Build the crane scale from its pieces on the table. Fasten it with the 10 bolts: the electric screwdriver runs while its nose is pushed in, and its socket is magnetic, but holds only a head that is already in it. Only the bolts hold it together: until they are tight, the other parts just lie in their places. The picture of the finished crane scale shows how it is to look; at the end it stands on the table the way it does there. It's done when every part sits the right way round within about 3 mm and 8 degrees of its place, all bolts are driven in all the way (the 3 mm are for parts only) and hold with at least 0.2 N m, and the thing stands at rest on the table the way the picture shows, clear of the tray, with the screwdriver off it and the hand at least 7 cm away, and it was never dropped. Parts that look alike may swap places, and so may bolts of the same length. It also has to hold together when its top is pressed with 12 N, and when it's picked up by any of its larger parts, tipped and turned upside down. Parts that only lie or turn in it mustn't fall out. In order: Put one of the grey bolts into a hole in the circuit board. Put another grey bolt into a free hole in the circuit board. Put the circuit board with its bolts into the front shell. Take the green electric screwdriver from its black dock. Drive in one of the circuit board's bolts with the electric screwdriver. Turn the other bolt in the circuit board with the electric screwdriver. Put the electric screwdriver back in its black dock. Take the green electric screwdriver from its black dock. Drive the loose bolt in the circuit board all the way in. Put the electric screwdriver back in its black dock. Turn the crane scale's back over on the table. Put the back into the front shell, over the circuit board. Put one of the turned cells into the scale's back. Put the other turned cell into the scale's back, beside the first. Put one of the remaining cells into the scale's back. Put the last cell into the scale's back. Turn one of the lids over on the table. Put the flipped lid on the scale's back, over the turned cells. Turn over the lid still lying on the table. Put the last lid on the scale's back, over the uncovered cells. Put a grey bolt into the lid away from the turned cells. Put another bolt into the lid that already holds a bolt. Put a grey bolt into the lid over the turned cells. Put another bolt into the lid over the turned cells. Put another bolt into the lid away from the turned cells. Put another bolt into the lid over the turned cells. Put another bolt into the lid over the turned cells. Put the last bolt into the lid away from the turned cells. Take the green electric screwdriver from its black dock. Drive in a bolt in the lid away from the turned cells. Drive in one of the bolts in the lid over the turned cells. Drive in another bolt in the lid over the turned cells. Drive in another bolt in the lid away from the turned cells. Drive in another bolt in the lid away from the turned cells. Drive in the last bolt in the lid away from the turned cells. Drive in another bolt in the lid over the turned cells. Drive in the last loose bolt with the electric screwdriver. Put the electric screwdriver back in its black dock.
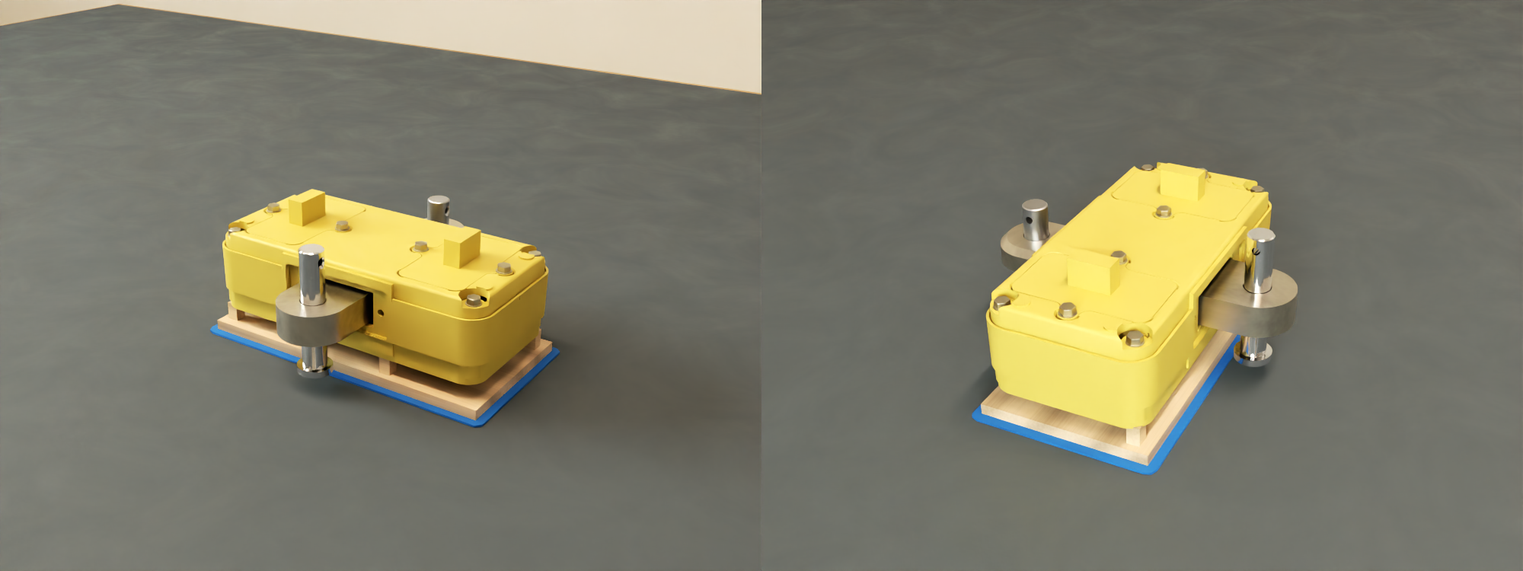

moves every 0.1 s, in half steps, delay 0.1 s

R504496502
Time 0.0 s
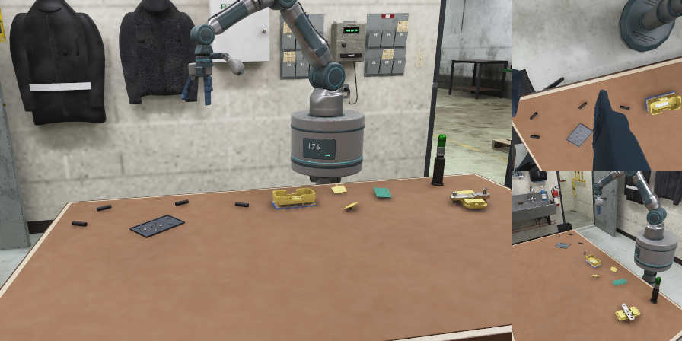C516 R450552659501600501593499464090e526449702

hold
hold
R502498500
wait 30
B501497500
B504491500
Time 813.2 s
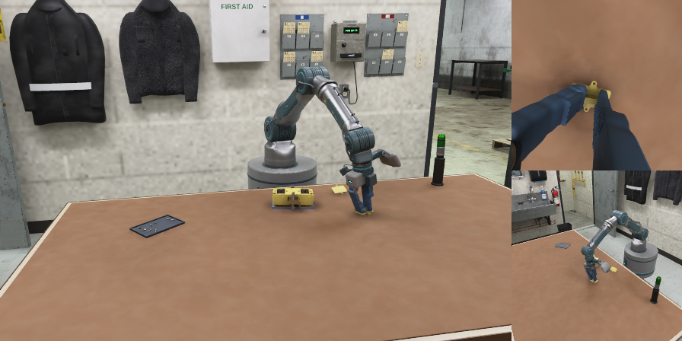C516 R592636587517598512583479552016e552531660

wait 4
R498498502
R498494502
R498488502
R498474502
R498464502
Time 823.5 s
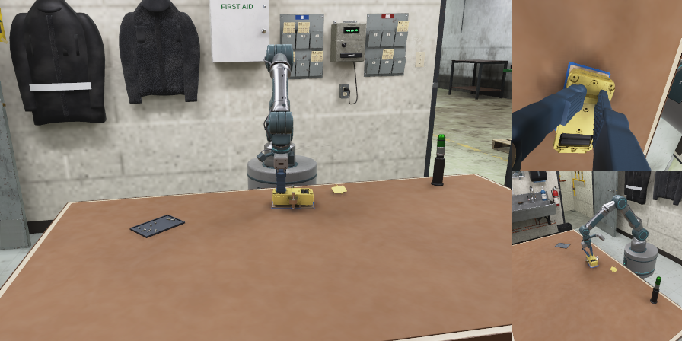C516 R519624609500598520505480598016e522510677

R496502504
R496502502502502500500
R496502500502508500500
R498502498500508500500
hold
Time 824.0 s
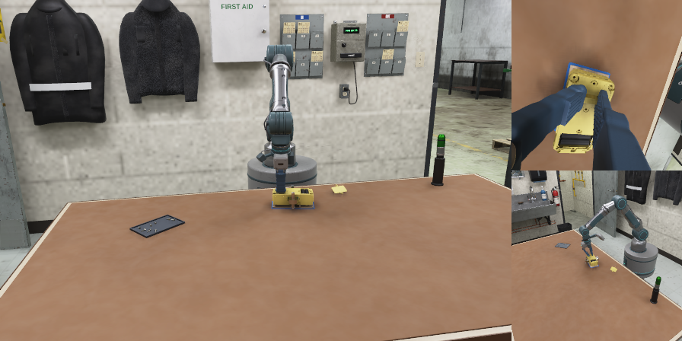C516 R519624609501598521506479598016e522510676

R500502498498500500500
R502502498500494500500
R502502500500492500500
R502502500498492500500
R502502502498498500500
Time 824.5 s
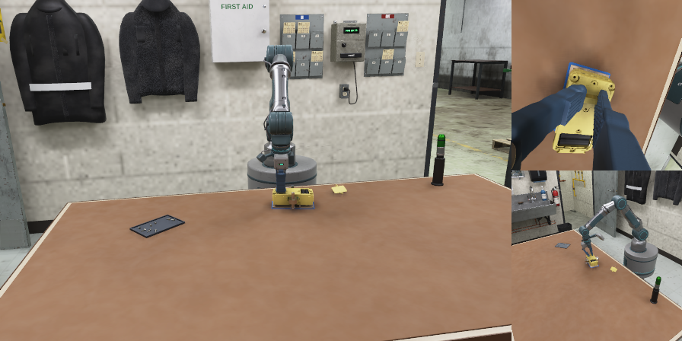C516 R519624609500598521503479598016e522510676

R502502504500504500500
R502502504500508500500
R502502504500508500500
R500502504
R498502504500498500500
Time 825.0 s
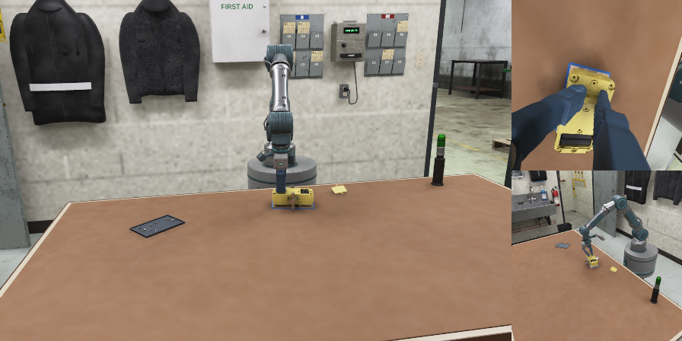C516 R519624609501598520507480598016e522510676

R496502504500492500500
R496502504500490500500
R496502502
R498502502502502500500
R498502500
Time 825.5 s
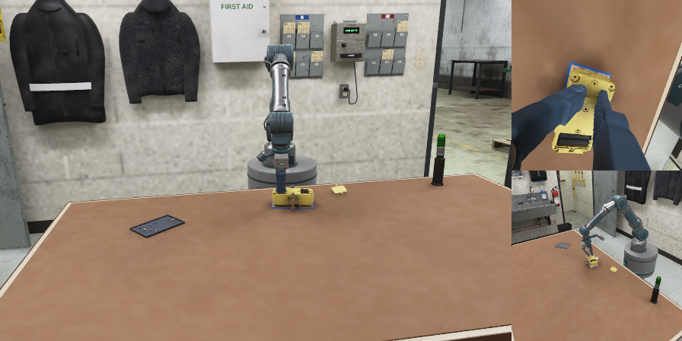C516 R519624609500598520502480598016e522510677

R500502500500504500500
hold
R500504502
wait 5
R500502502500500500515
R500502502500500500510
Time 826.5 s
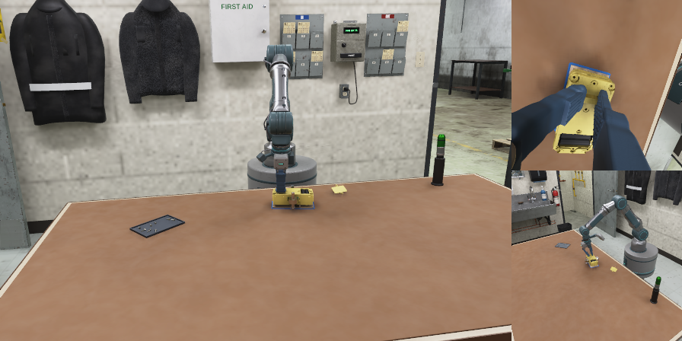C516 R519624609500598521505479598016e522510676

hold
hold
R500504502
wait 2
R500502502
R498496504
R498482504
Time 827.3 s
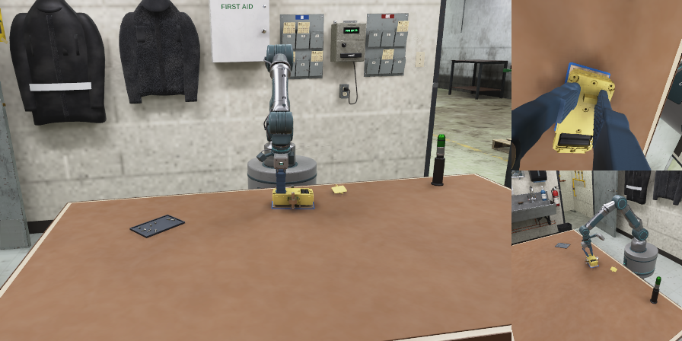C516 R519624609500598520505480598025e522510676

R498468504
R500462504
R500468504
R500482502
R498492502
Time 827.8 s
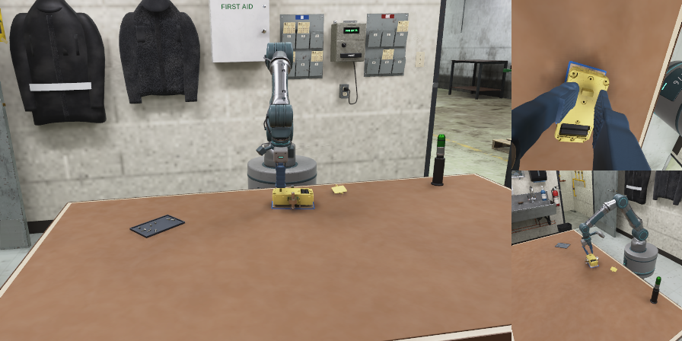C516 R519617609500598520505480598026e522508679

hold
hold
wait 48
R500494502
R500490502
R500486502
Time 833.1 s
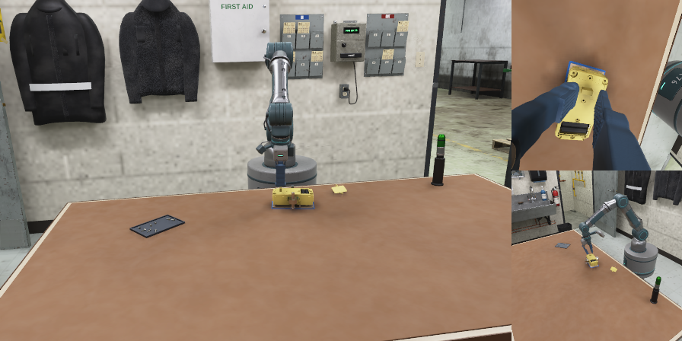C516 R519616609500598521505479598026e522508680

R500484502
R500484502
R502486502
R502490502
R500494502
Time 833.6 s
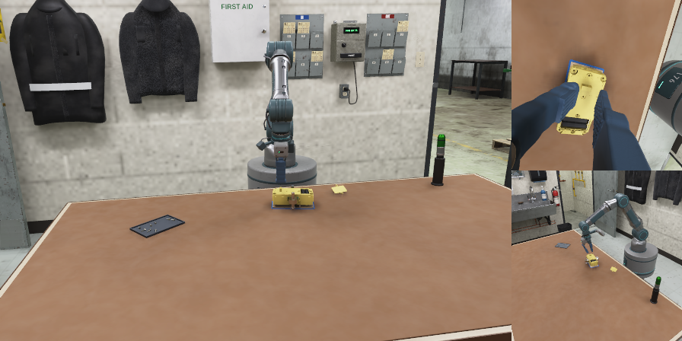C516 R519613609500598521505479598026e522507681

R498496502
hold
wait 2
B502497500
B506490500
B511480500
